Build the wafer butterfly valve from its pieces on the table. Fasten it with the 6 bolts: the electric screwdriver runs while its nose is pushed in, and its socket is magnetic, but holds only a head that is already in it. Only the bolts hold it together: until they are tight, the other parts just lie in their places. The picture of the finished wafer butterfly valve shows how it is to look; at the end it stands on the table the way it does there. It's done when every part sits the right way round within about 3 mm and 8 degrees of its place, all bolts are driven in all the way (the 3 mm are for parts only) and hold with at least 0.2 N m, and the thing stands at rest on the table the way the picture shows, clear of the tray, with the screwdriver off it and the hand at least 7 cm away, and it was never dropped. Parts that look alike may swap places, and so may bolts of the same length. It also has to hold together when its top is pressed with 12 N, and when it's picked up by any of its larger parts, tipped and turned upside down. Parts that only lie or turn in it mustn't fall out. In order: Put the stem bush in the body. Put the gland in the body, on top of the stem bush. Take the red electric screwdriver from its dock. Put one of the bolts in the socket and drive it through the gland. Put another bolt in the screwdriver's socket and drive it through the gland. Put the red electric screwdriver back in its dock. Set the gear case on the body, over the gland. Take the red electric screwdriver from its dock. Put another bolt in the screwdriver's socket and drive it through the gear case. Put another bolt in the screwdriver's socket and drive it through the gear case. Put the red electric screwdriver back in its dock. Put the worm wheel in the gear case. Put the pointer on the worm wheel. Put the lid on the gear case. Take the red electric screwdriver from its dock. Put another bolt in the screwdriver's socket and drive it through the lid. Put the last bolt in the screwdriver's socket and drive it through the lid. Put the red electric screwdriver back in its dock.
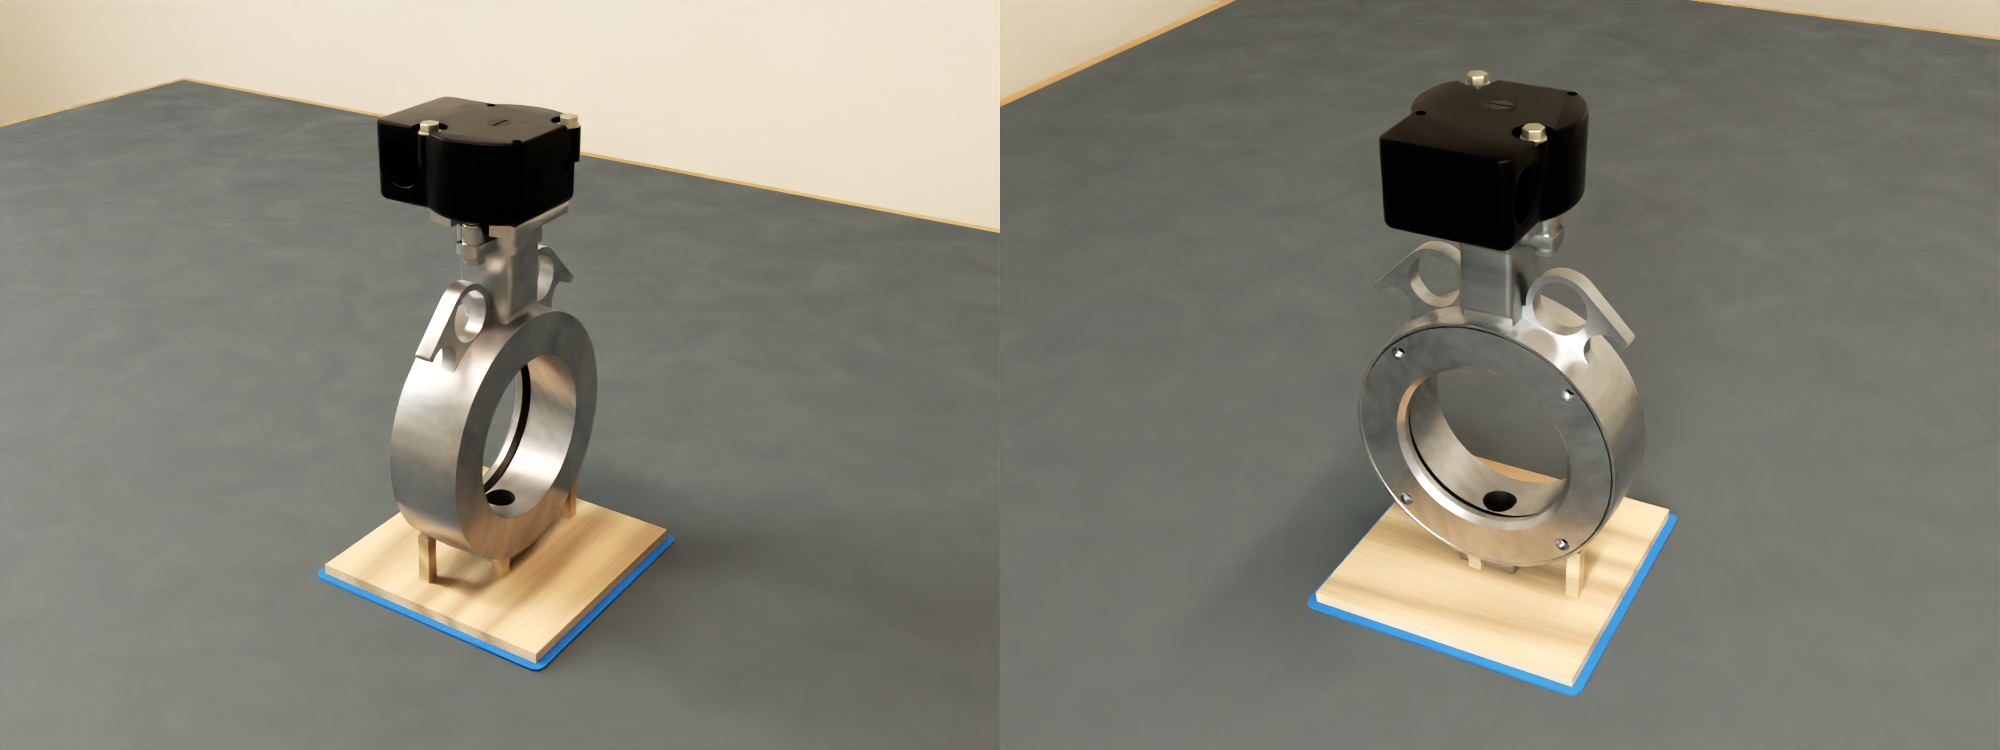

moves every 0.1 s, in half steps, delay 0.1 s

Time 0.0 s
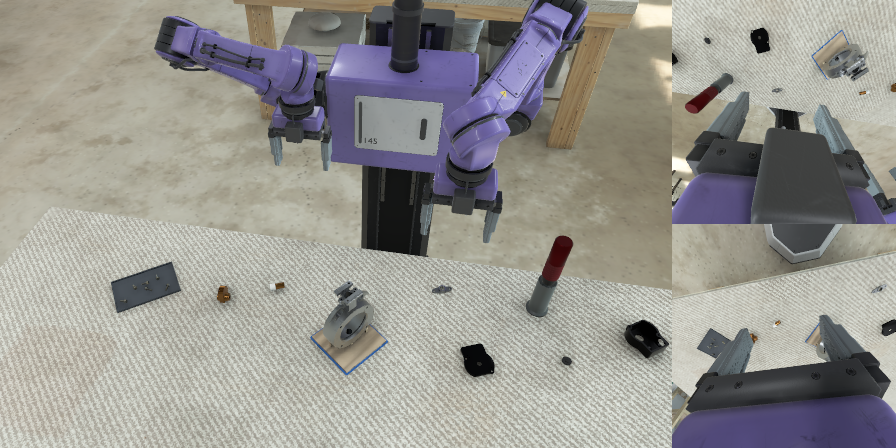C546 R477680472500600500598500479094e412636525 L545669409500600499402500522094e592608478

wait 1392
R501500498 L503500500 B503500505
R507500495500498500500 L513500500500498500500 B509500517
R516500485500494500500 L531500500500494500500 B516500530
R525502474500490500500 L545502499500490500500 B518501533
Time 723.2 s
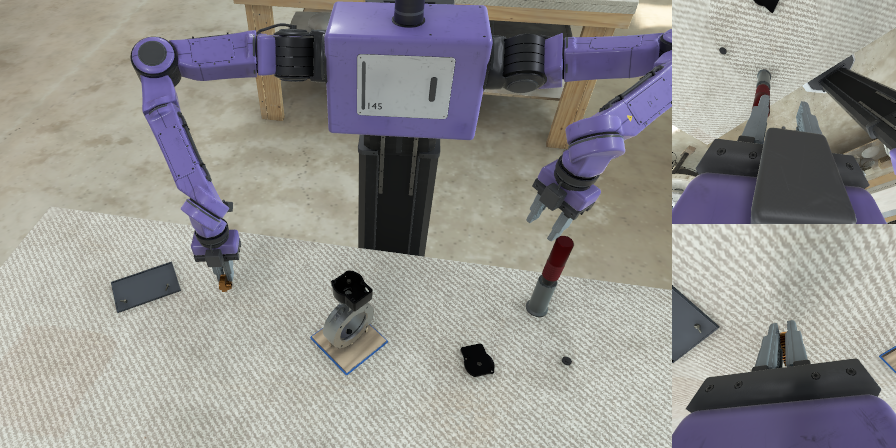C546 R431738444503600499600497503011e401642512 L590685426488599509450486585030e658625477

R620414476490402462500 L385460499498610543500
R627414474484398460500 L387462500495608546500
R630414474478396458500 L388462502492606549500
R630414474474396457500 L389460500490602549500
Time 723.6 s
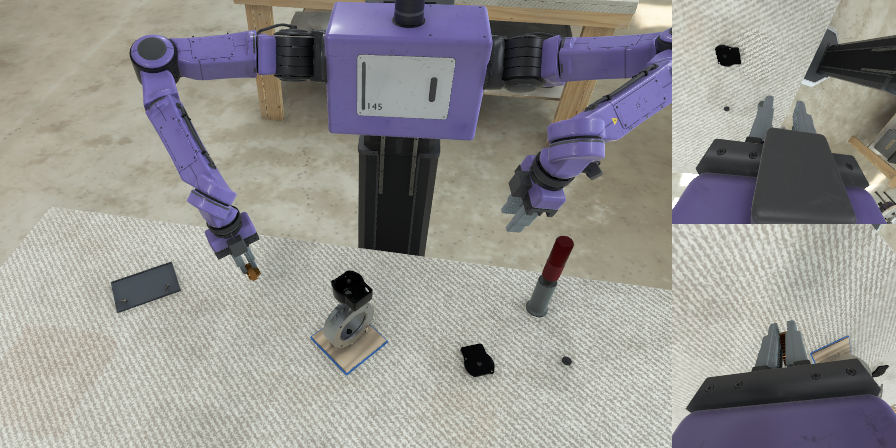C546 R447726441521598501586481548011e402639509 L574679426477595519506482598030e651620468

R628416473468398457500 L389460500487600552500
R628416470462400455500e513494454 L391460499483598554500
R629416466458402454500 L395462500482594555500e452522443
R629416466454406453500 L401464499480588554500
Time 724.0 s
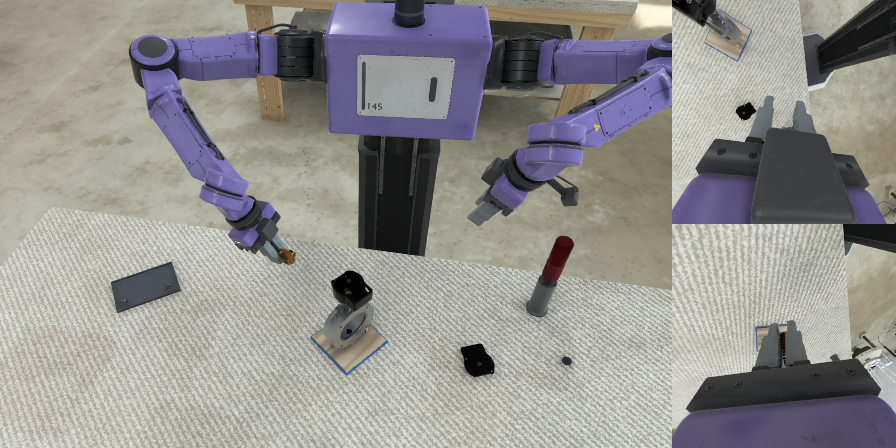C546 R466713437540592504545477586011e403637503 L558673426466590529558495582030e643620459

R629416466448410453500 L409466499481580553500
R628416467444414452500 L419470499481570550500
R625418470441418452500 L429472500482560545500
R623420473440424454500 L436474501483552541500
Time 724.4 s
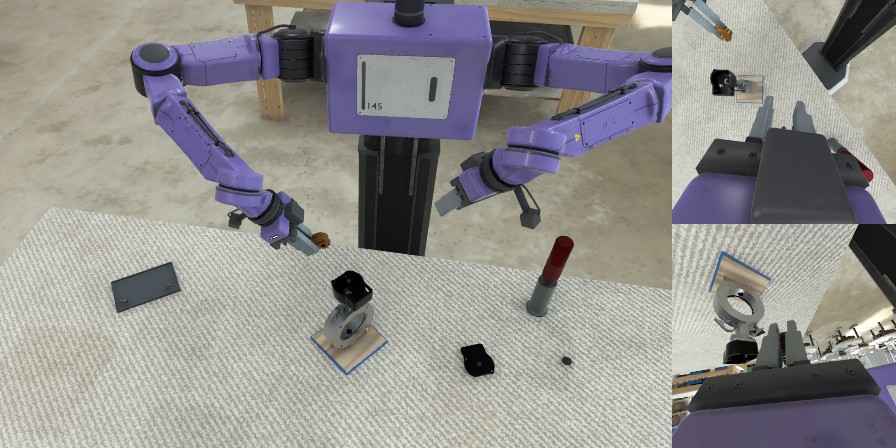C546 R485701432558581507495495600011e406637495 L544668425458583537585521549030e636623451

R619422475438430455500 L445476500484544537500
R610428476440438459500 L450480500486538532500
R600434478443446462500 L457482500488534526500
R588442480448454466500 L465486501490526521500
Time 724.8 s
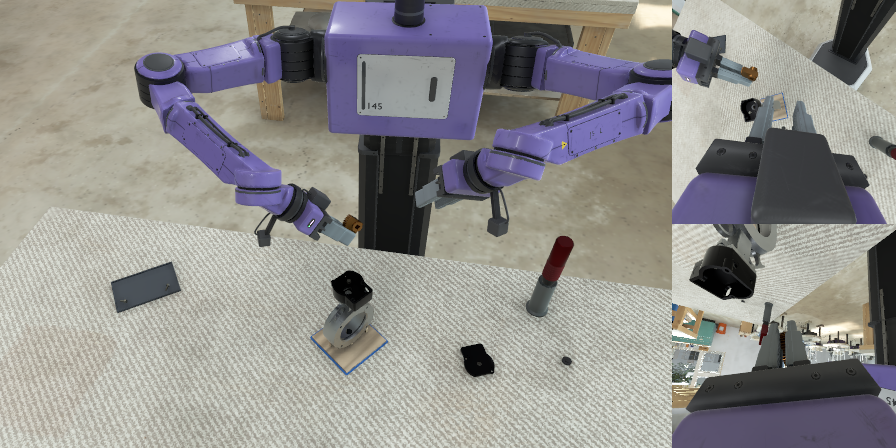C546 R502690428572569509461529588011e410638487 L535665425452577542588541524030e631626447

R578448483454460468500 L476490500493518515500
R568454485458466472500
R561458487461470475500e520528470 L493496502498506506500
R556462490464476477500
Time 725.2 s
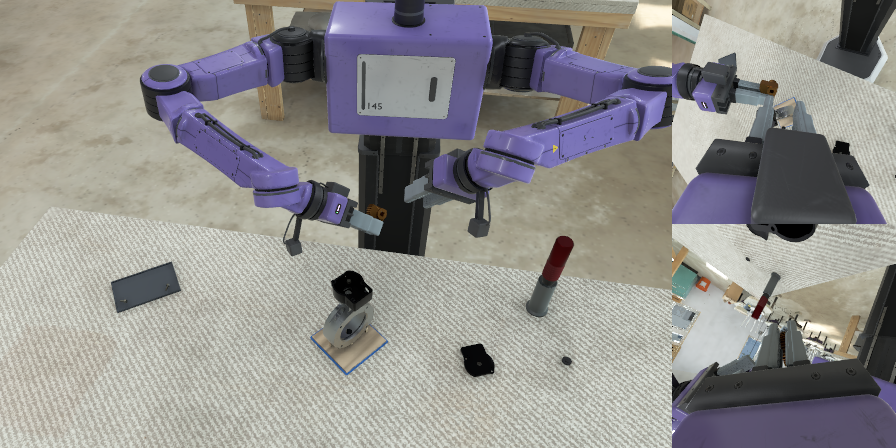C546 R515681425581558511450559564011e414642480 L530663425451575544586550512030e628628445

R547466491469480478500
R538474493476484485500
R525480495484488489500
R515490497
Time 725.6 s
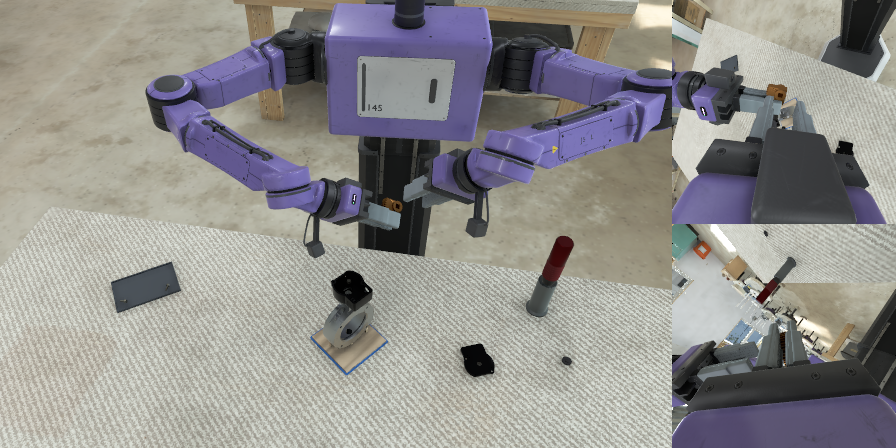C546 R522677424585551511451572549011e416645478 L530663425450574545585551511030e628628445

R508494499495496496500 L500500500
hold
hold
hold
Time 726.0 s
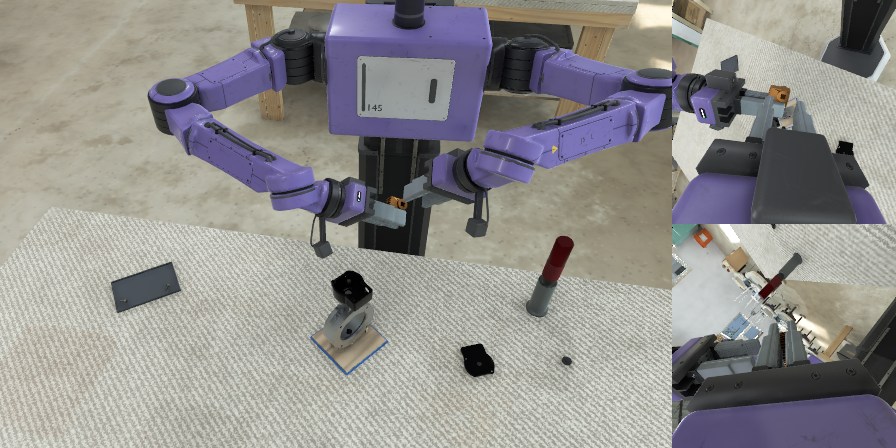C546 R524675423586549512451575545011e417645476 L530663425450574545585551511030e628628445

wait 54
L499502502501498498500
L497506503503494497500
L492514506505488494500
L488520511509484492500
L484524513511482491500
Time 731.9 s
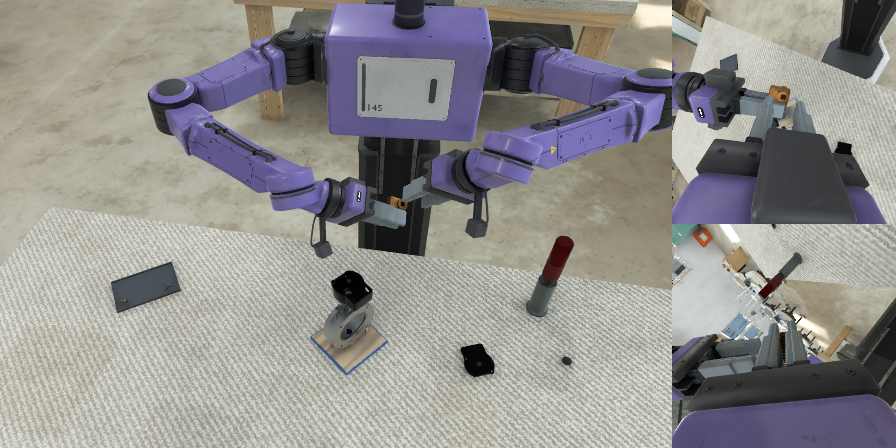C546 R524675423586549512451575545011e417645476 L529663425450574544586550513030e628628445

L483526514511482491500
L484524513509486492500
L485522511505490494500
L487518510504494495500
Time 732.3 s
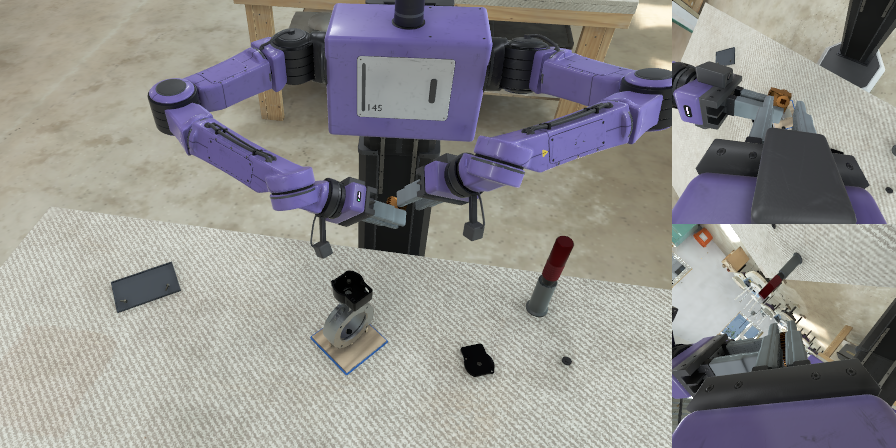C546 R524675423586549512451575545011e417645476 L527667427450574544586545523030e627628444

L488516511
R500498500 L491512508
L492510509
hold
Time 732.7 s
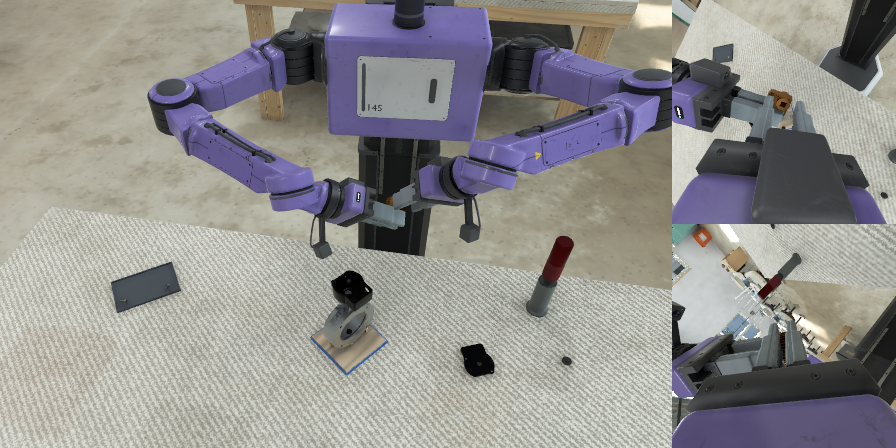C546 R523676424586550512451575544011e417646477 L526669428450575544586543526030e627628444

L495508506500502500470
hold
L499510507501502498500
hold
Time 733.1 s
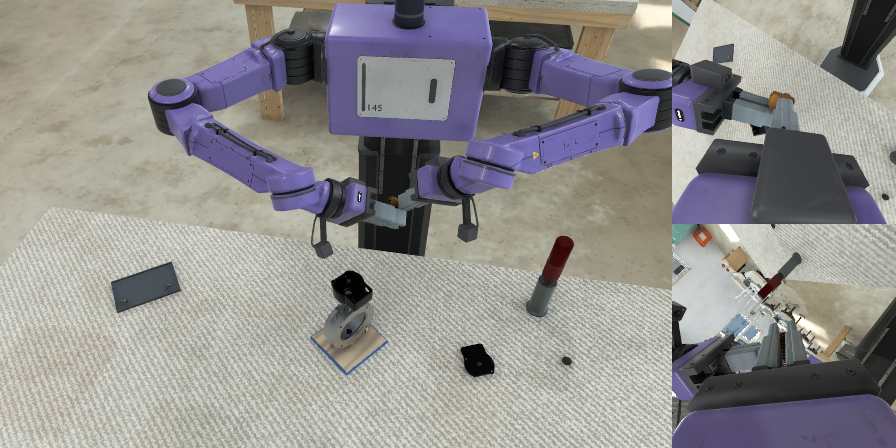C546 R524676424586550512450575544011e417645476 L525670428450575543586543526000e626628444

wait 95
L500502503
L502500501
L503498500
L505492497
L511486493500500500530
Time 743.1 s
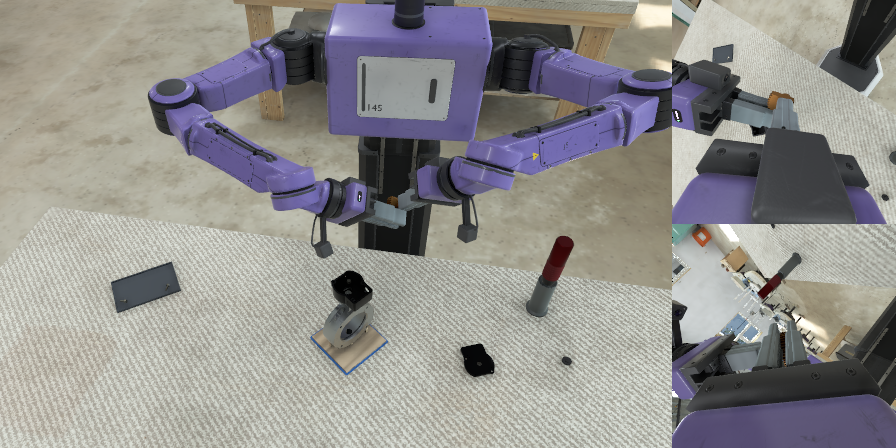C546 R524675424586550512451575544011e417645476 L525670428450575544586543526000e626628444

L516478487
L519474484
L518470482
L516474485
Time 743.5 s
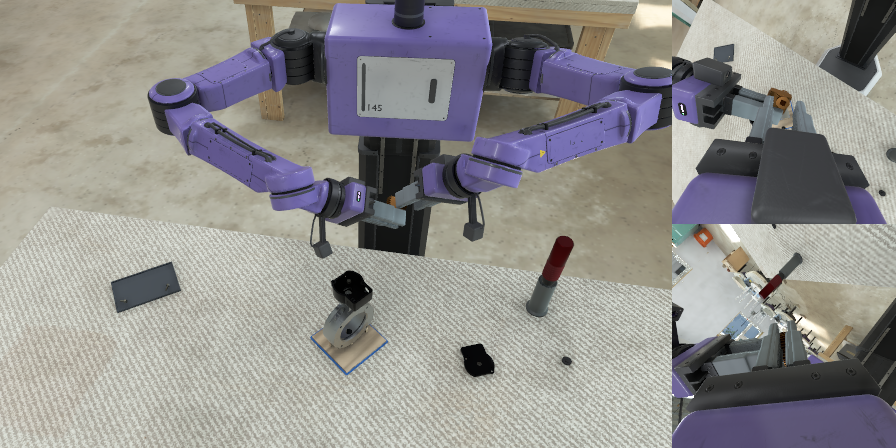C546 R524675423586549512451575545011e417645476 L527667427450575544586543526030e627628444

L513476488
L509484492
hold
hold
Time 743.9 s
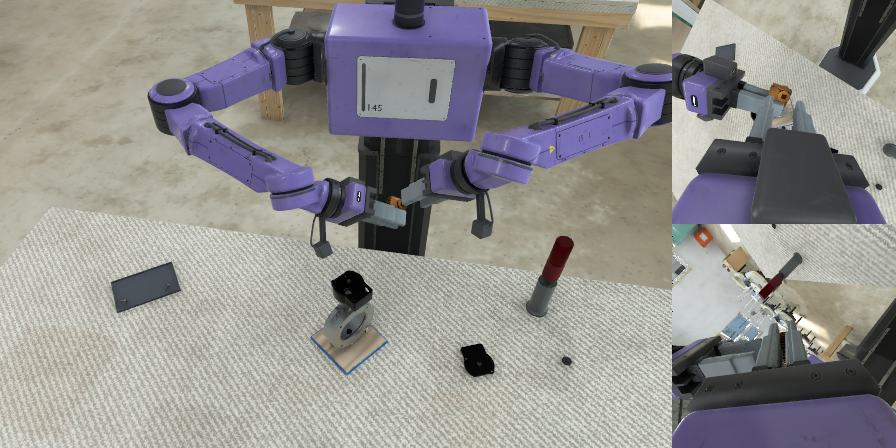C546 R524675423586549512451575545011e417645476 L529664425450575544586543526030e628626445

hold
L500498500
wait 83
L499502502499504502500
L498506506496508505500
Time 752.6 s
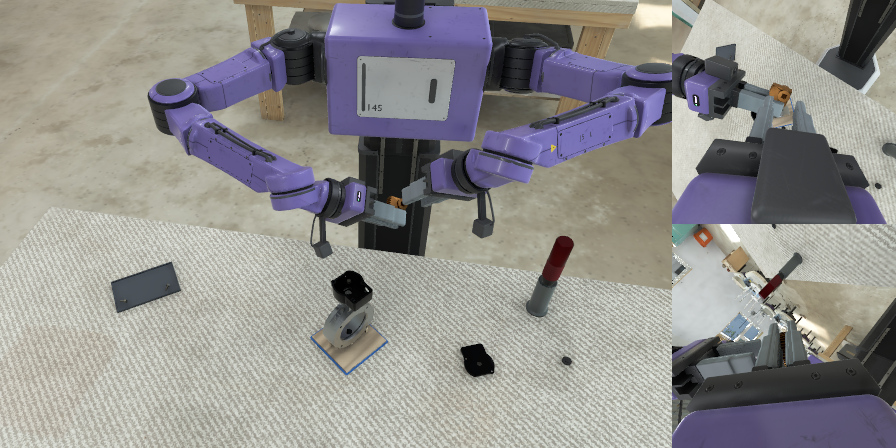C546 R524675423586549512451575545011e417645476 L529663425450575544586543526030e628626445

L494514510491516508500
L488520514488522511500
L486524517487524512500
L484524515488522511500
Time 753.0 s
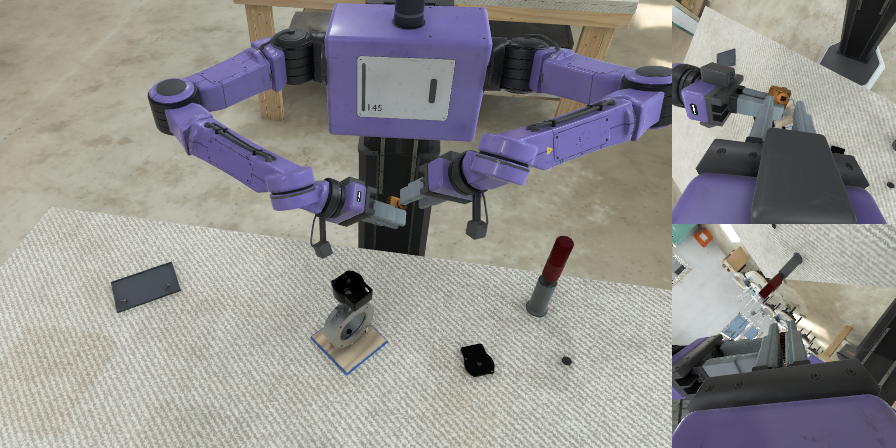C546 R524675423586549512451575545011e417645476 L528665426450574544586547518030e628627445

L485522514491516508500
L488518511
L491514508
L494510508
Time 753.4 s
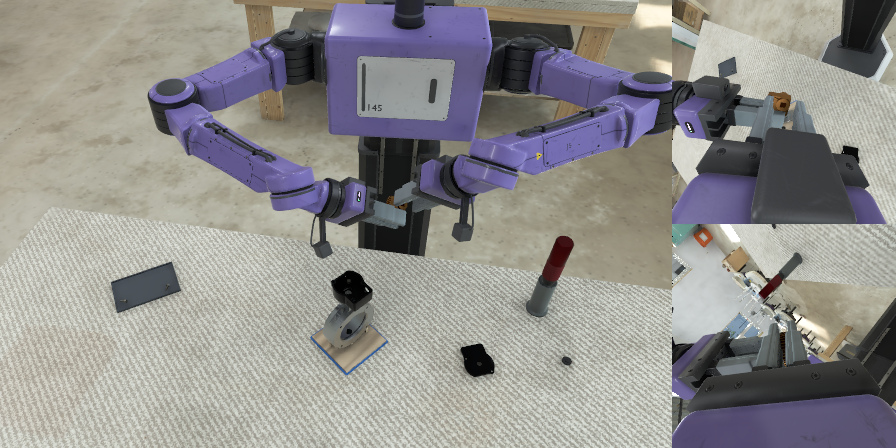C546 R524675423586549512451575545011e417645476 L526669428451575545586551508030e626629443

hold
hold
hold
hold
hold
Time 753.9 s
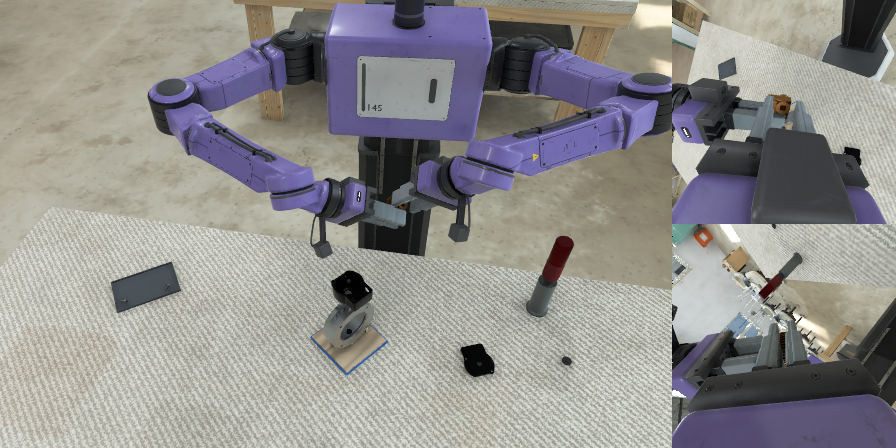C546 R524675423586549512451575545011e417645476 L525669429451575545585551508030e626630443

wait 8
L499502502
hold
L498504499
L498504499
hold
L498504499
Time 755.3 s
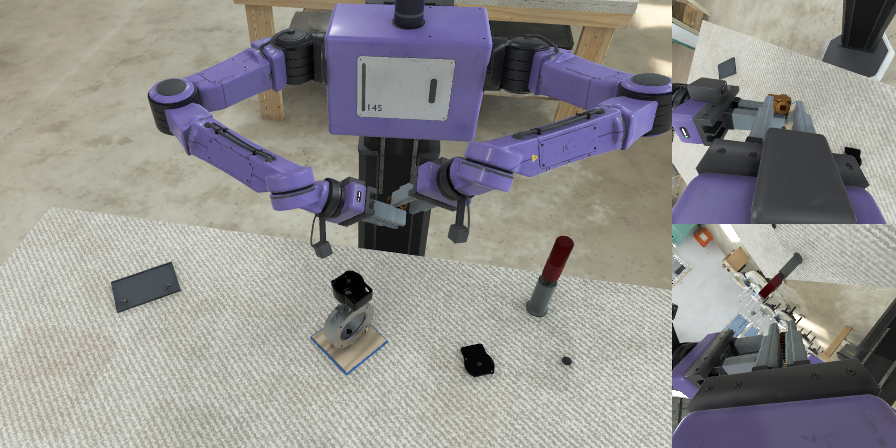C546 R524675423586549512451575545011e417645476 L525670428451575545585551508030e626630443

hold
L499502502
hold
L499500502500500500470
hold
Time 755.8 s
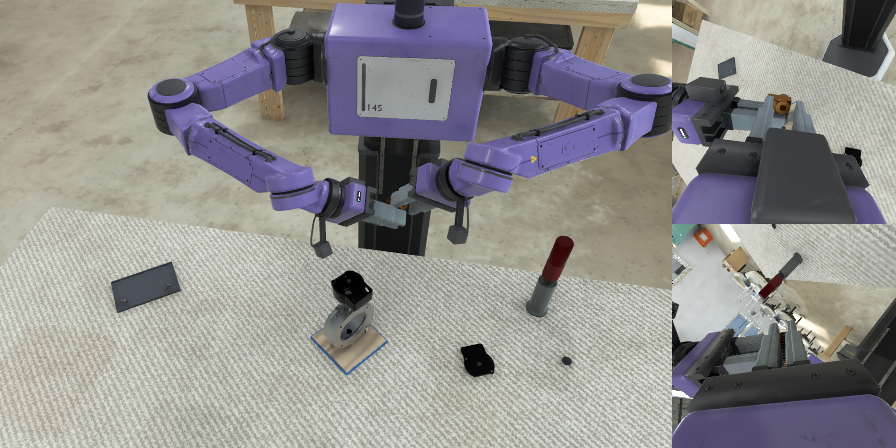C546 R524675423586549512451575545011e417645476 L525670428451575545585551508030e626630443

hold
hold
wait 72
R500500500500500500516
hold
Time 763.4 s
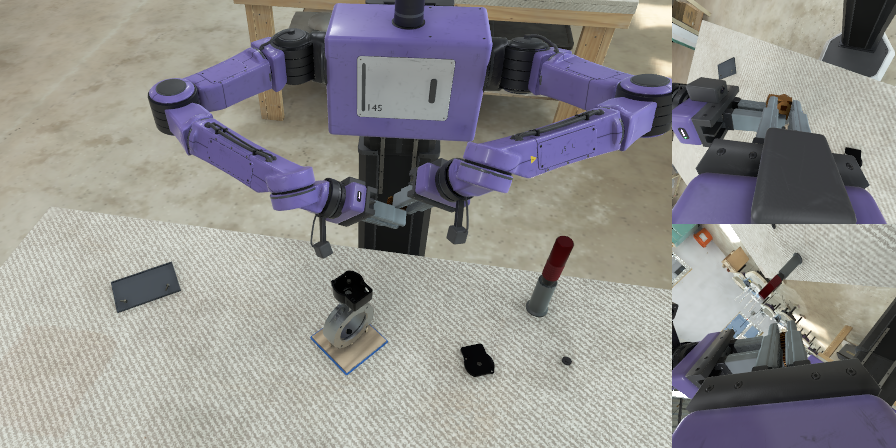C546 R524675423586550512451575545012e417645476 L525670428451575545585551508019e626630443

hold
R497498500
R494496500
R483490499
R471484497
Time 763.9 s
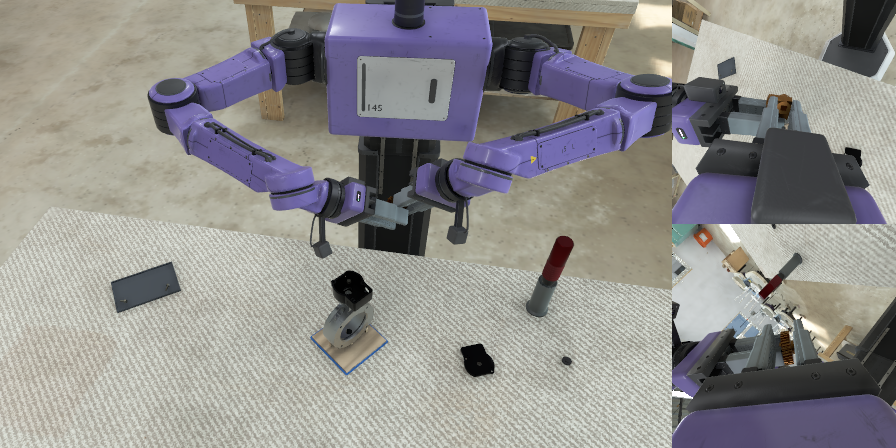C546 R523675423586550512451575545027e417645476 L525670428451575545585551508020e626630443

R453474494 L495504496500496497500
R437466491 L488510492499492489500
R420454489 L470524480495480475500e458482488
R407446489 L452540467491468458500
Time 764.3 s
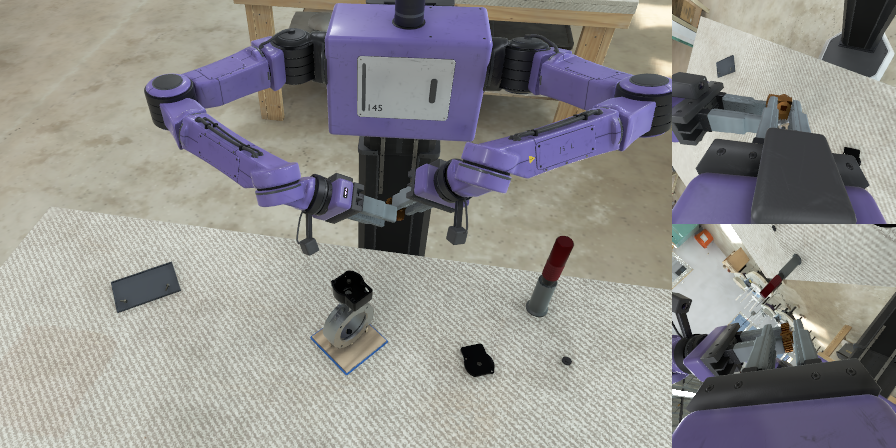C546 R517671422586550512451575545027e415644479 L524671428452576544587549510020e625630443

R401442489 L434552454486456446500
R404444489 L422560444481446436500
R418452491 L422562441475442437500
R437462494 L429558442474442441500
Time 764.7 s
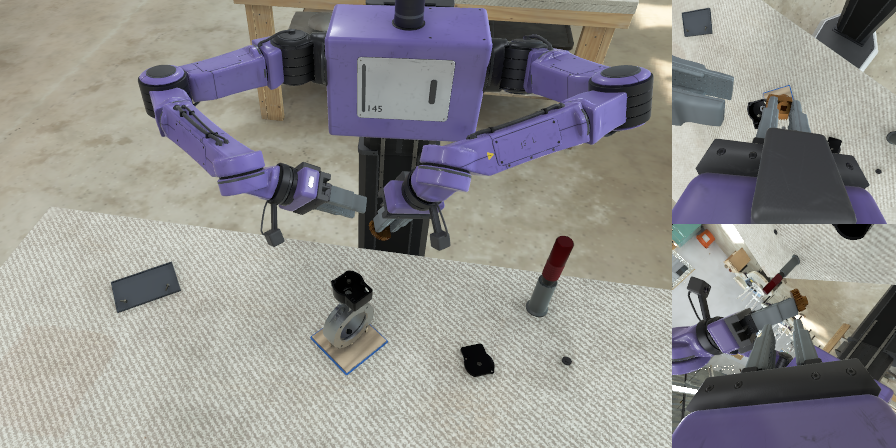C546 R501662420586549511451575545027e411642486 L513680420470591529593522530020e606621439

R460474497 L438552447472446450500
R480484499 L447544452473452458500
L451536458475456465500
L457530464478462471500
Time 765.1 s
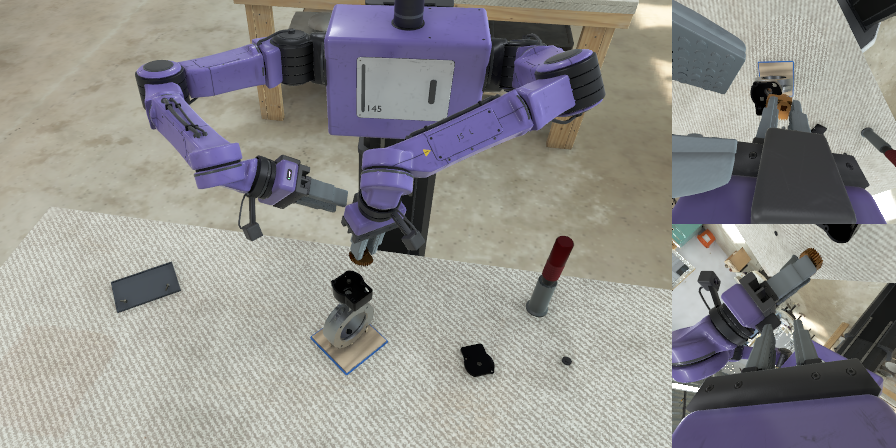C546 R496659420586550511451575545026e410641487 L505687413488599511586505551019e586616441

R502498501 L464524472483468477500
L474520481488474474500
L482516490
hold
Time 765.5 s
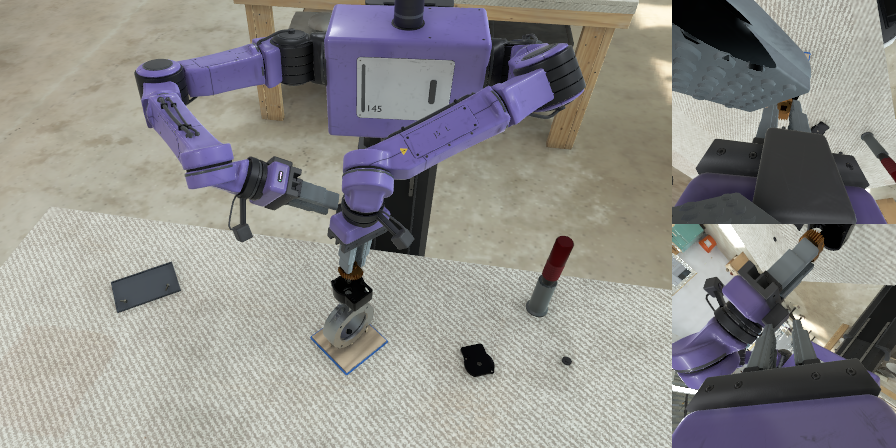C546 R493659419586550510451574546026e409641488 L501690409488599501580509559019e582615442

L493508499
hold
hold
hold
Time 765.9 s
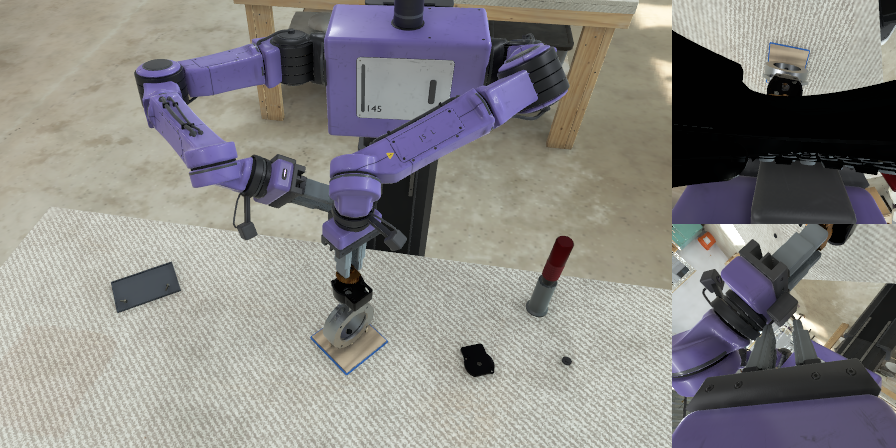C546 R495659420586550511451575545026e410641488 L500691408494600502578503563020e576616443

L498500506498498490500
hold
hold
hold
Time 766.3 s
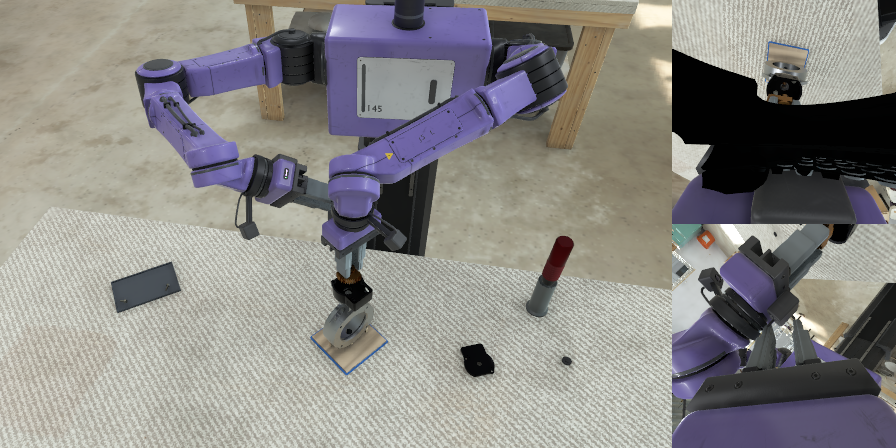C546 R495659420586550511451575545026e410641488 L500691408495600502577502563020e575616443

hold
hold
hold
hold
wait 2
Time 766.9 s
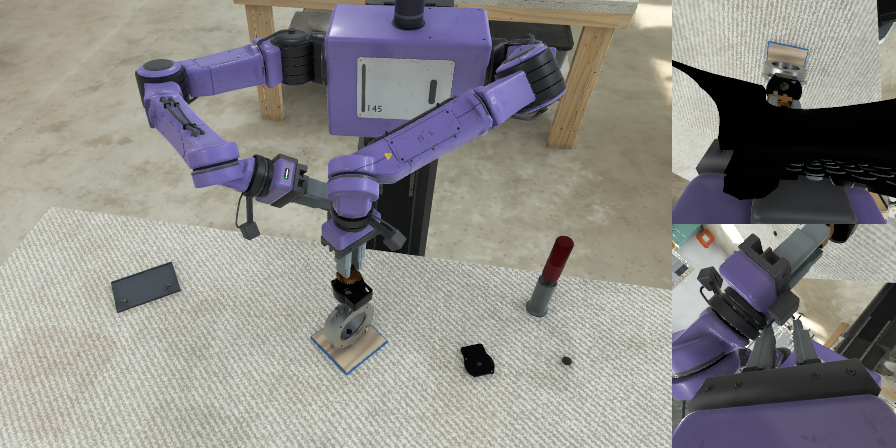C546 R495659420586550512451575545026e410641488 L500691408496600503577502563020e575617444

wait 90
L496502505
L496506505495500493500
L496508505e486504501
L498510506
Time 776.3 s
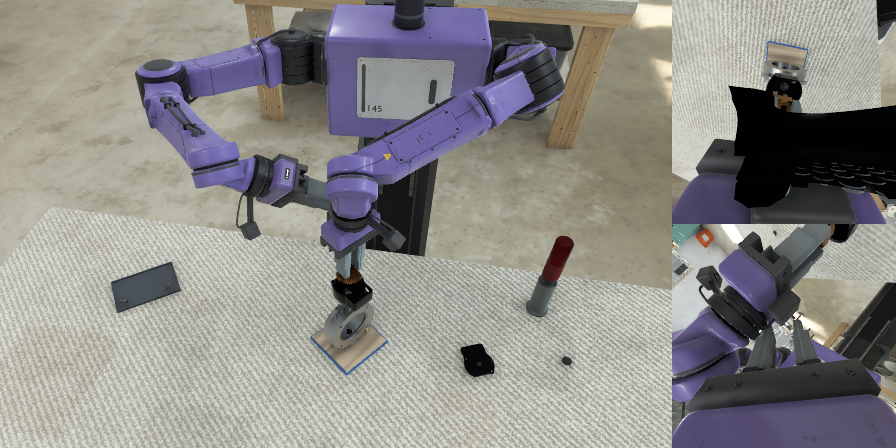C546 R495659420586550512451575545026e410641487 L500691408496600503577501563020e574617444

L498510506
hold
hold
hold
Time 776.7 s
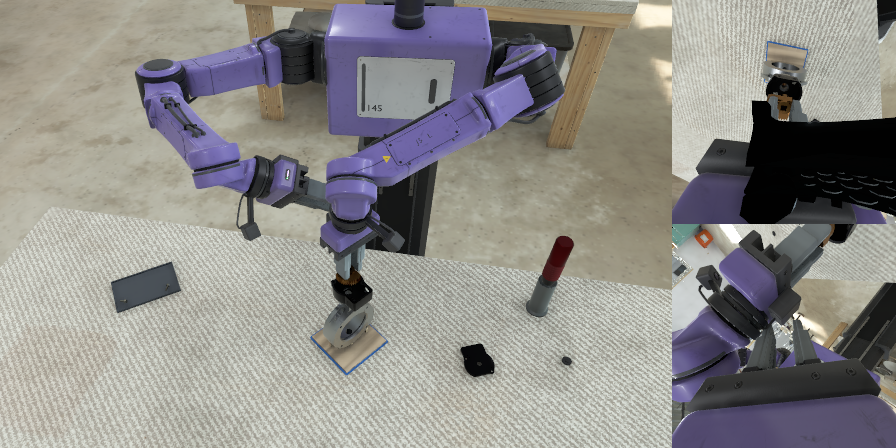C546 R495660420586550512450574545026e410640487 L500692408497600503577501563020e574618443

hold
hold
hold
hold
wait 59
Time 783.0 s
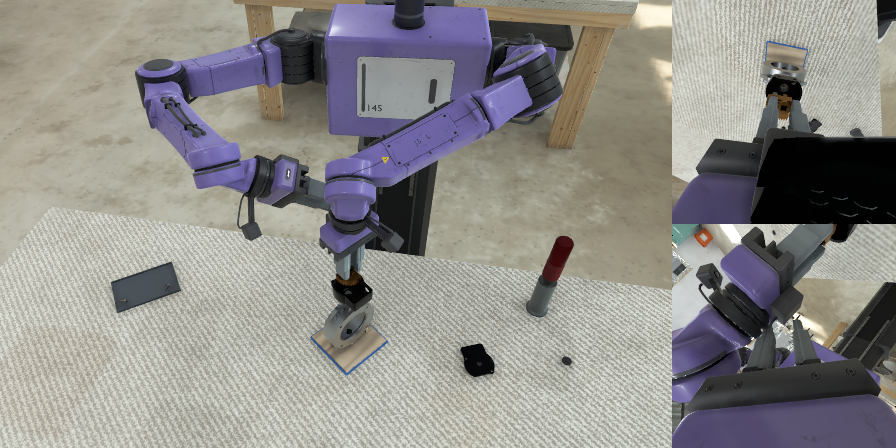C546 R496659420586550513450574545026e410640487 L500692408498600503577500564020e574618443

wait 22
R501496496
R495492496
R487486494
R470478492 L499502504494500495500
R451470490500504497500
R431466488506508500500
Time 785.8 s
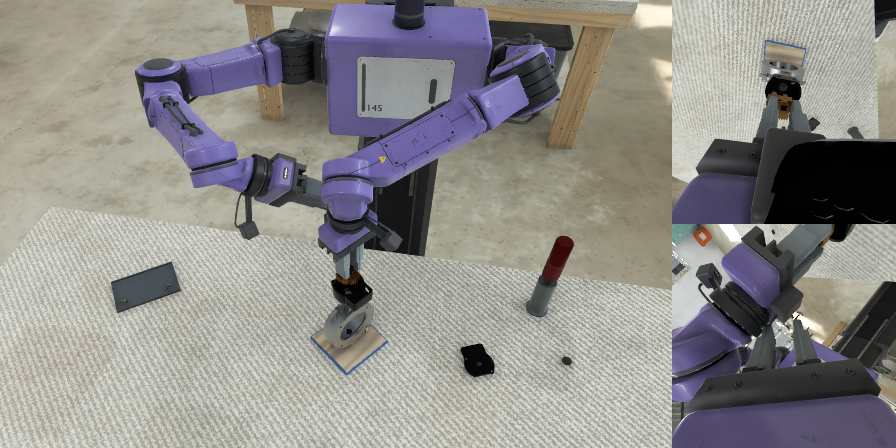C546 R494658420585550513450574544026e410640487 L500692409500600504577497564019e572618443

R417472489513514503500
R412494498529522512500
R410520504547534519500
R406544509564546526500
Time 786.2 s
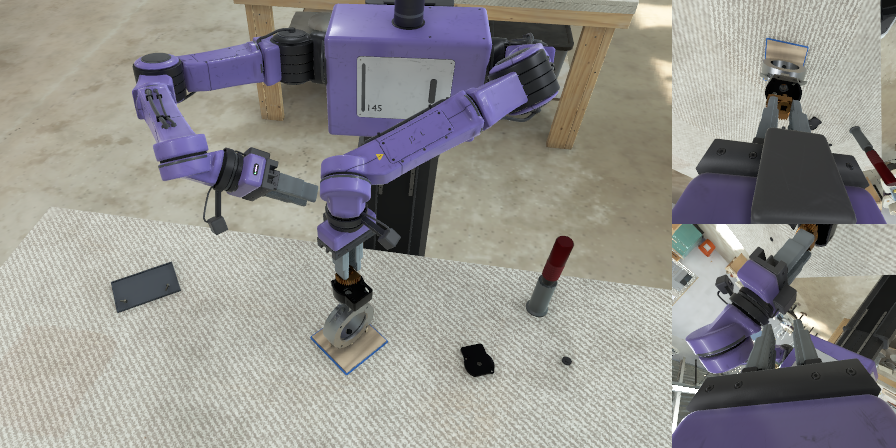C546 R482655419585551511452569554027e408639491 L499692409500600500577500564019e572617444

R403562512578556532500
R399570516584564535500e484502537
R399574519585568536500
R402574522584572537500
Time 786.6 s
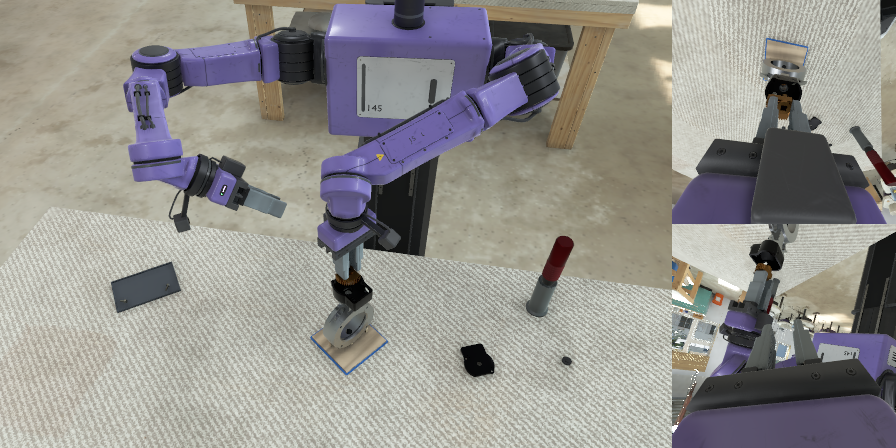C546 R468663421579560509463535586027e406638496 L499692409500600501577500564019e572617444

R404574523581576538500 L500498500
R405574524579578536500
R404576523577582537488
R402576522574584537500
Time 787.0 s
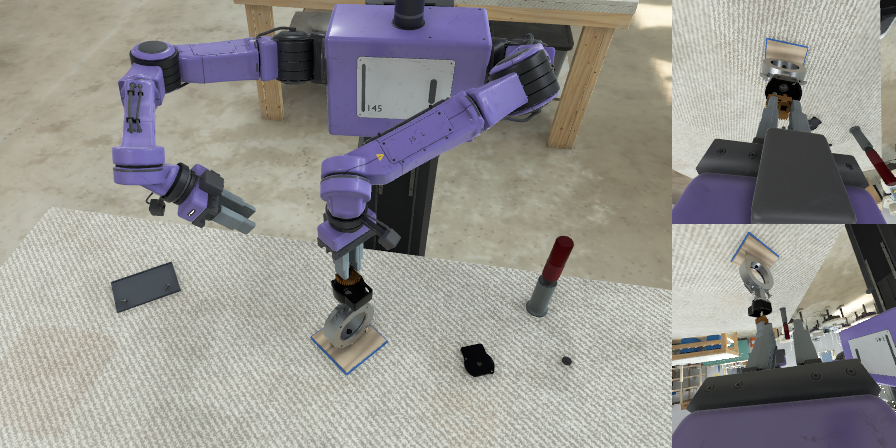C546 R454674424570571508498491600027e404638502 L499692409500600501577500564019e572617444

R401574521571588537500
R398574518567590536500
R398574518565592535500
R398574518561594534500
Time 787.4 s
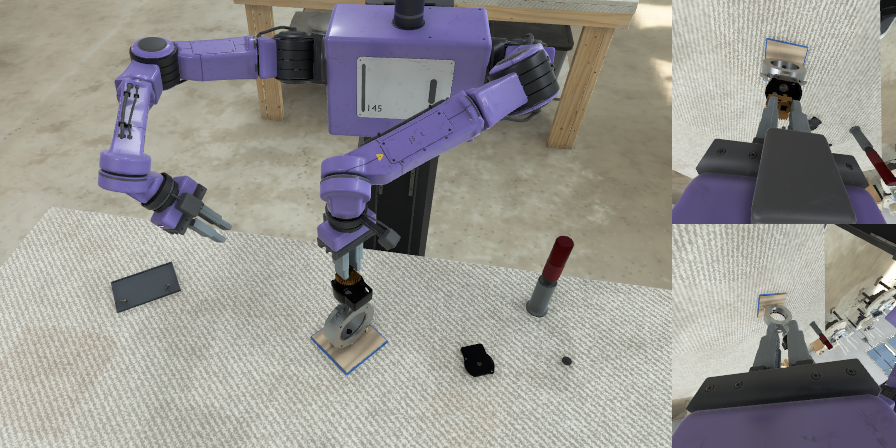C546 R437687427558581506549459577015e402638507 L499692409500600501577500564019e572618444

R398574518558596534500
R398574515554598536500
R398574515549602534500e497512513
R399574516547604535500
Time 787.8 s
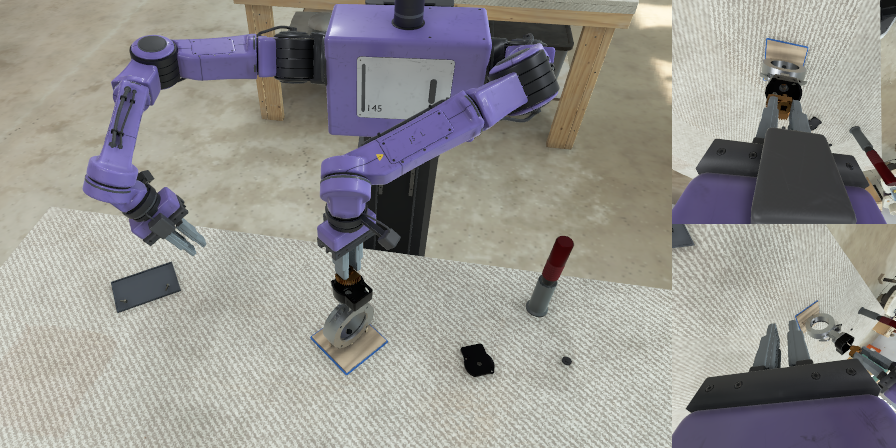C546 R424696429547588506581454536015e402639509 L499692409500600501577500564019e572618444

R399574516542604534500
R398574518540606534500
R397574519535606533500
R398574521532608533500
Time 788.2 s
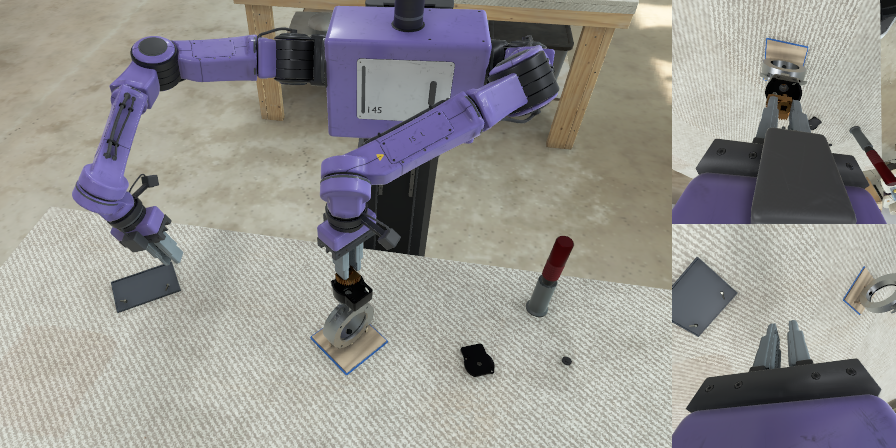C546 R409708431534594504592467479015e401640510 L499692409500600501577500564019e572618444

R400572522528610532500
R402570519524610531500e497512500
R406568517519608530500
R408566516517604530500
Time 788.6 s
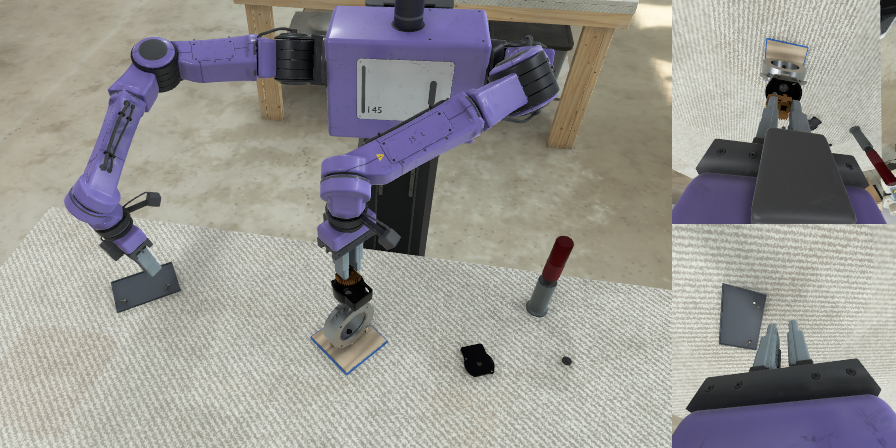C546 R394718434521598504569488429015e401641510 L499692409500600501577500564020e572618444

R412564514512598529500
R416560512509592526500
R424554512505584522500
R434548509502574520500
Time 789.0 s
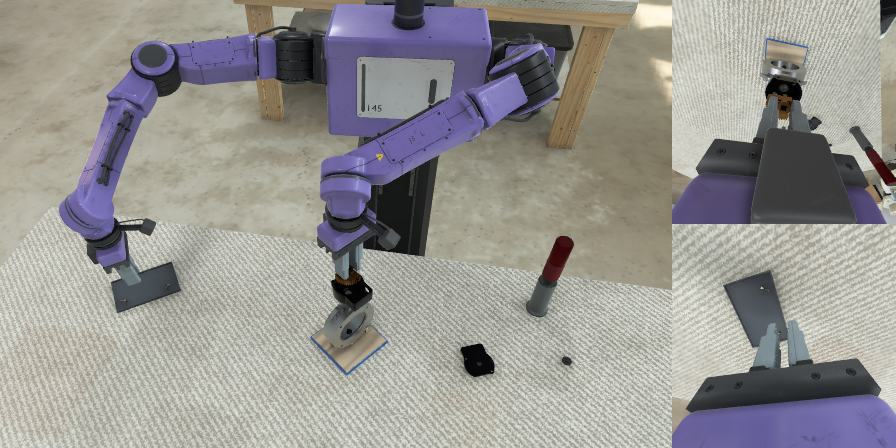C546 R381728436509600504527501404015e402642508 L499692409500600501577500564019e572618444

R444540510500564518500
R450536510500556516500
R455534509498552514500
R459536507500546513500
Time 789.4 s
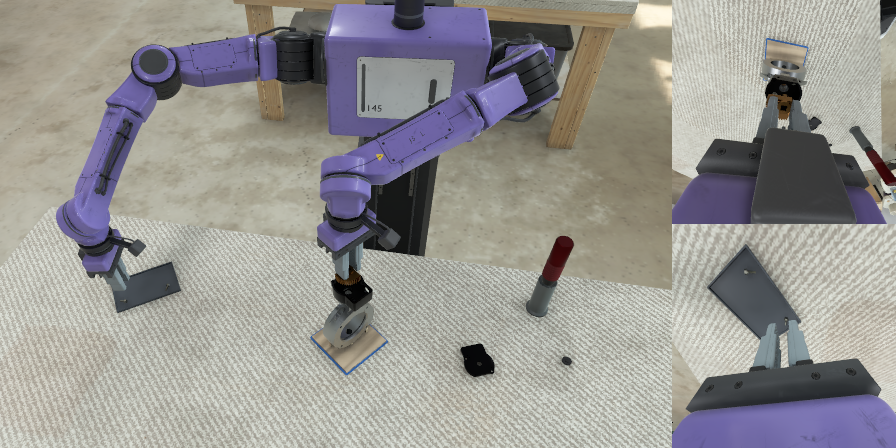C546 R372734437501600503493503400015e402643506 L499692409500600501577500564019e572618444

R465538507498540511500
R472542505498530509500e506518481
R480542504498522506500 Le501500498
R489538504e505520485
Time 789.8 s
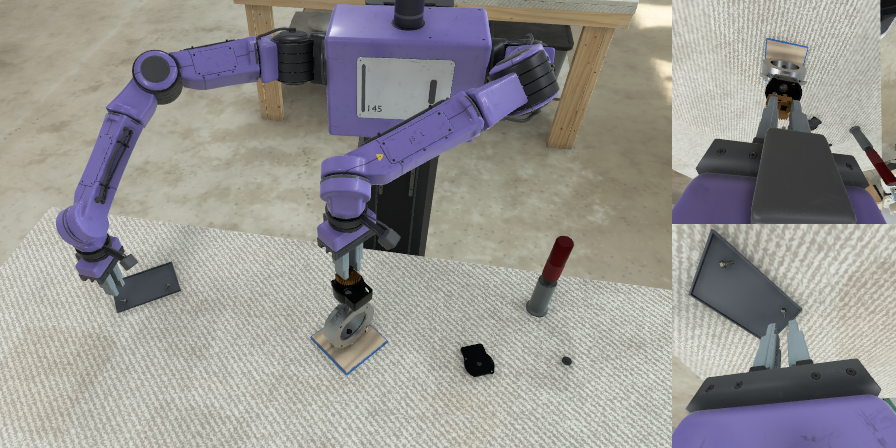C546 R367740438496600503473501404015e403644502 L499692409500600501577500564019e572618444

R493526502 Le500492497
R499518502e500514497
R500508500
hold
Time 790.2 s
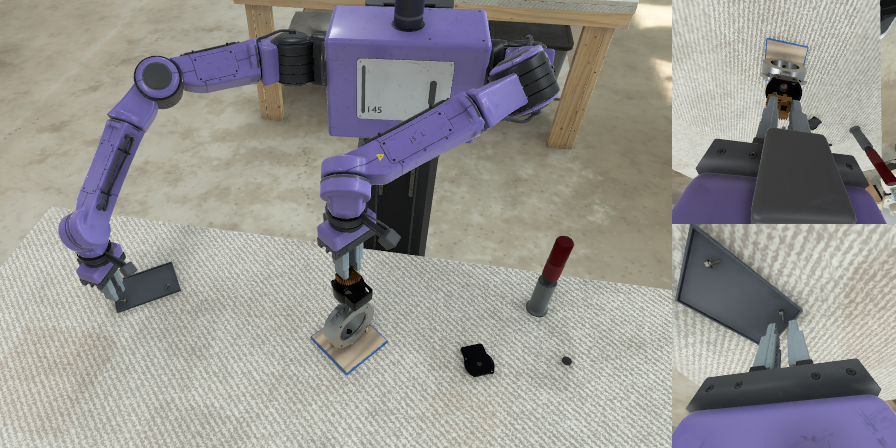C546 R366744438495600502469501405015e404646500 L499692409500600501577500564020e572618444

hold
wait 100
L500500500
L502502501
L502508501502500501500
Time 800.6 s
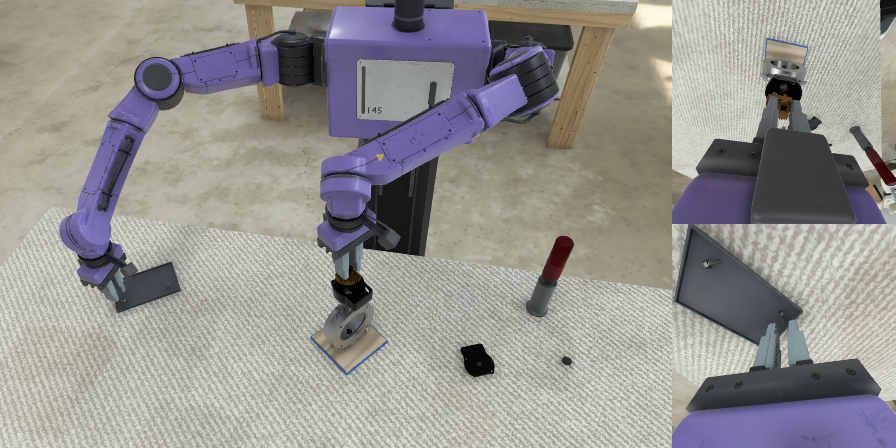C546 R366745438495600502469501405015e404647500 L499692409500600501577500564020e572618444

L502514501
L500518500502500504500
L499522502
L499526502
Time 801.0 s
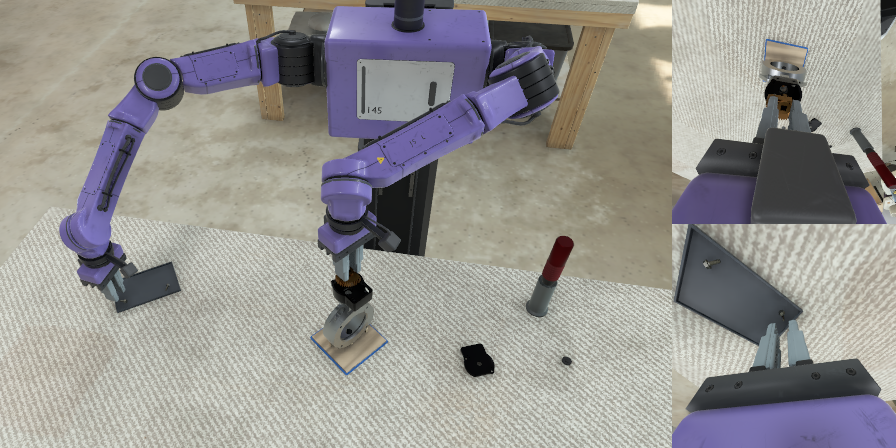C546 R366745438495600502469501405015e404647500 L499694409499600501577500564020e573619444

L499526502
L500526500
L500522500
L500518500
